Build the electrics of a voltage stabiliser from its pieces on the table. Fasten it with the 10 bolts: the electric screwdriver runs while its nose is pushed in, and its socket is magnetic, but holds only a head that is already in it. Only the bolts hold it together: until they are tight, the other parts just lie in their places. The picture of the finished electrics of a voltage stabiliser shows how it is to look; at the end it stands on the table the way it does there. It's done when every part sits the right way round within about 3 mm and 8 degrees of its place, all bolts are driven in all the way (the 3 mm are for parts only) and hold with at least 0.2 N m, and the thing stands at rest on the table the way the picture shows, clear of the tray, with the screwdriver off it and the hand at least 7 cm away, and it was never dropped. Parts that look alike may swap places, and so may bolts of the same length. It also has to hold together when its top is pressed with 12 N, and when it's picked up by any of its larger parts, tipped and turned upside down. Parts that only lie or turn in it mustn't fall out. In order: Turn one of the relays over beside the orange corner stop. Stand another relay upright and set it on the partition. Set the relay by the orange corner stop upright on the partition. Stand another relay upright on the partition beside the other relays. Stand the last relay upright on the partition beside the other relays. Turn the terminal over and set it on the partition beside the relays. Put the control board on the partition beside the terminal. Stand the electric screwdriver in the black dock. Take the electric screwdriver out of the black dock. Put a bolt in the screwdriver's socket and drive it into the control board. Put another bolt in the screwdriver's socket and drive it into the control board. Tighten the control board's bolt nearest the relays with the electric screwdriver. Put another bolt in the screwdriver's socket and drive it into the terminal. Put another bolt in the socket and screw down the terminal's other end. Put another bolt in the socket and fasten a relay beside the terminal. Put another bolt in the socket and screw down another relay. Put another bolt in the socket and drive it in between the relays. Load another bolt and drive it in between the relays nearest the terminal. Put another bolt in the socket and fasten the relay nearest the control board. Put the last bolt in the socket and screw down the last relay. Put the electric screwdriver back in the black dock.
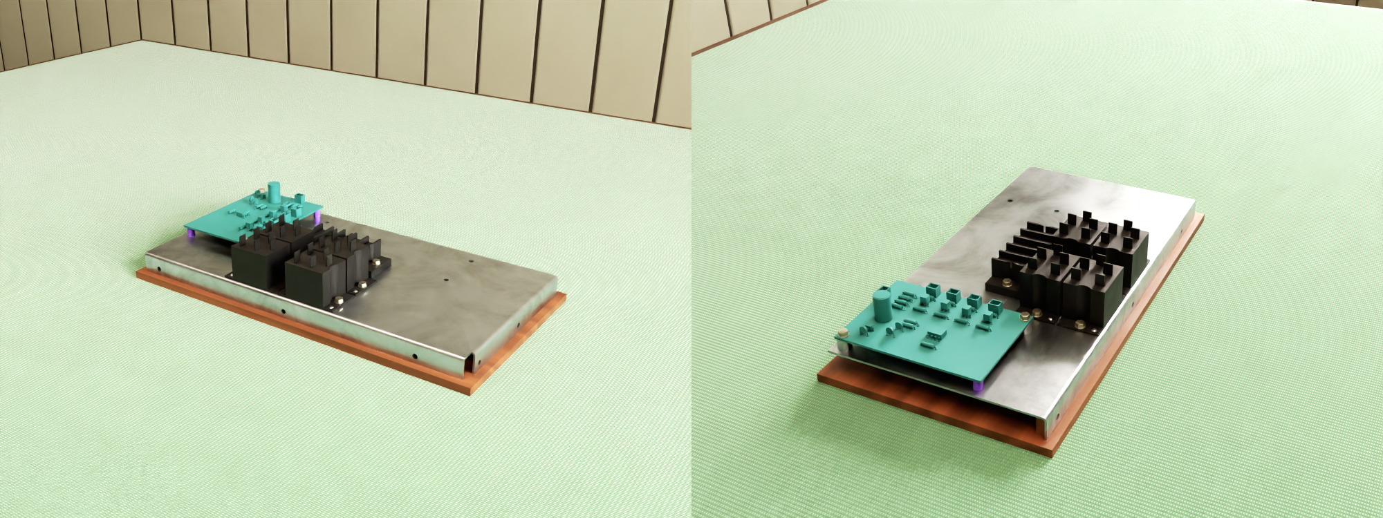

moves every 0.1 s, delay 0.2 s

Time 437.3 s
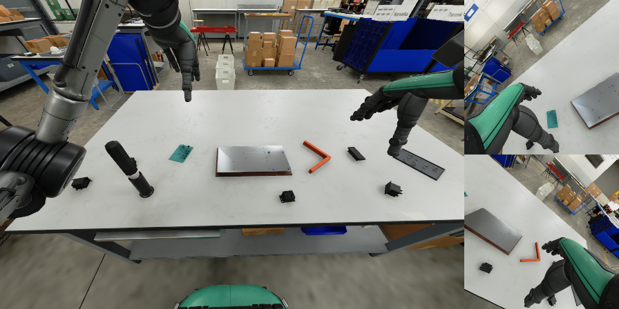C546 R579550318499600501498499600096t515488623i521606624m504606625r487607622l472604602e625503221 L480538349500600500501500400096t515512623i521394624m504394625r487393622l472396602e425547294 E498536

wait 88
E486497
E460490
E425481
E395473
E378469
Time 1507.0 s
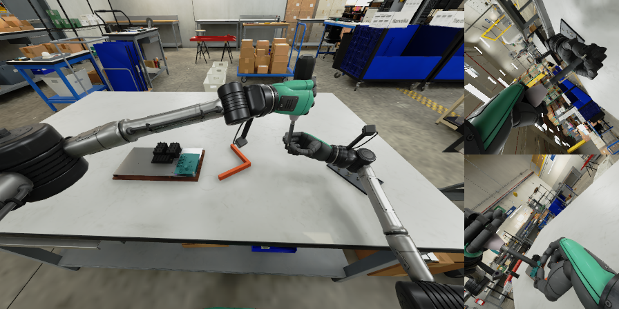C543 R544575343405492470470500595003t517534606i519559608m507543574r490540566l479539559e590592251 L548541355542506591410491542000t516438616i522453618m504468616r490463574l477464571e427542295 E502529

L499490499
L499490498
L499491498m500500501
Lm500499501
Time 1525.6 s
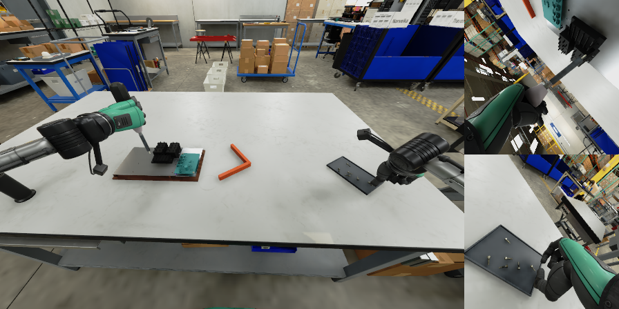C543 R619601327502600502587498549003t518534606i519560608m507543574r490540566l479539559e625562233 L423560367452513587412484455000t516438616i522453618m504468616r490463574l477464571e377541245 E502529

L500506499
L500505499
L500504499
L501504500
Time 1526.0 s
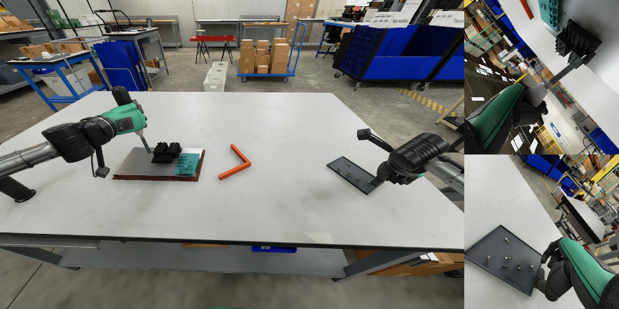C543 R619601327502600502587498549003t518534606i519560608m507543574r490540566l479539559e625562233 L423562367452513587412484455000t516438616i522453618m504468616r490463574l477464571e378541245 E502529

L501504500
L502505499
L502505499
L502504499
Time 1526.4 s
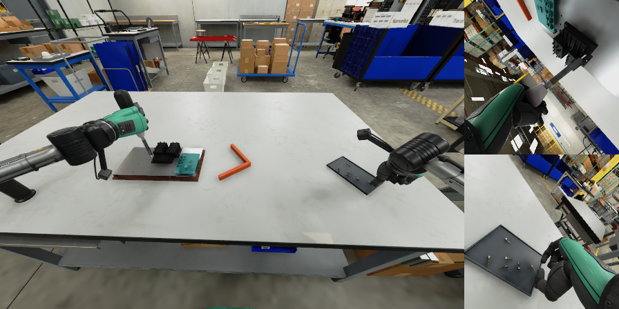C543 R619601327502600502587498549003t518534606i519560608m507543574r490540566l479539559e625562233 L423564367452513587412484455000t516438616i522453618m504468616r490463574l477464571e378542245 E502529

L501502499
hold
L501500499
L500500499
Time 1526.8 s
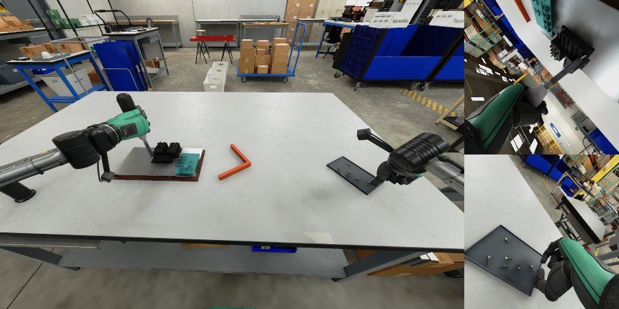C543 R619601327502600502587498549003t518534606i519560608m507543574r490540566l479539559e625562233 L423567367452513587412484455000t516438616i522453618m504468616r490463574l477464571e378543246 E502529

L500500499
hold
L500500500
hold
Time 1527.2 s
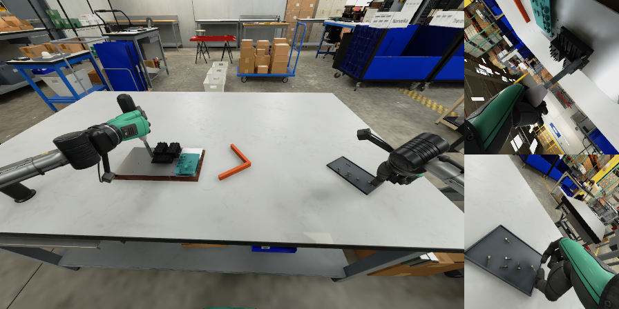C543 R619601327502600502587498549003t518534606i519560608m507543574r490540566l479539559e625562233 L423567367452513587412484455000t516438616i522453618m504468616r490463574l477464571e378543246 E502529

L500500499
hold
L500500499
hold
L500500499
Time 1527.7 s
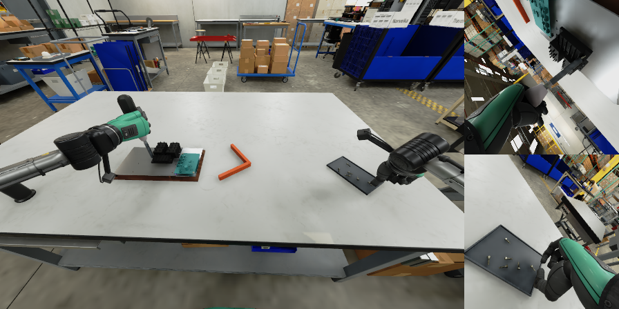C543 R619601327502600502587498549003t518534606i519560608m507543574r490540566l479539559e625562233 L423568367453513587412484455000t516438616i522453618m504468616r490463574l477464571e378543246 E502529

L500500499
L501501499
L501501499
L500501499
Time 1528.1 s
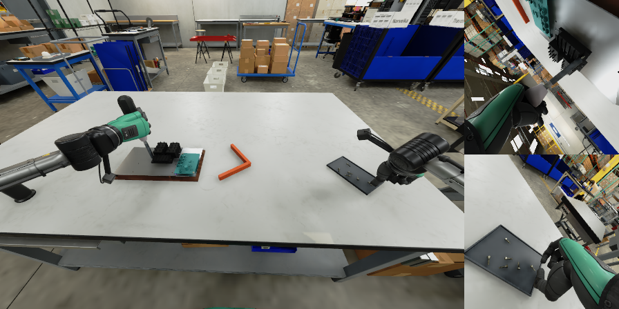C543 R619601327502600502587498549003t518534606i519560608m507543574r490540566l479539559e625562233 L423568367452513587412484455000t516438616i522453618m504468616r490463574l477464571e378543246 E502529

hold
L500500499
L500501499
hold
